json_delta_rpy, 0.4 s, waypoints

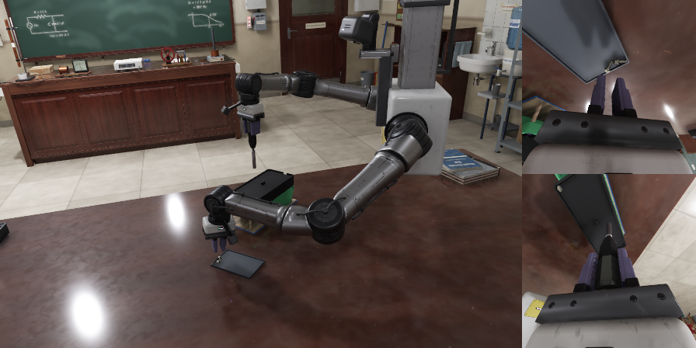R 572 57 327, 0 0 -100, 80 -61 0, 29. L 620 422 57, 14 -4 -99, 86 50 10, 14. Base. Camera 233 1435 779, 20 -89 -41, -98 -20 -6

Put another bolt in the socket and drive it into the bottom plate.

{"right": {"position": {"x": -0.3, "y": 0.2, "z": 0.8}, "rotation": {"roll": 0.0, "pitch": 0.0, "yaw": 0.4}, "grip": 0.00}, "left": {"position": {"x": 5.6, "y": -11.5, "z": -17.6}, "rotation": {"roll": -2.5, "pitch": -3.2, "yaw": 6.6}}, "base": {"forward": -0.1, "left": 0.1, "turn_left": 0.0}}
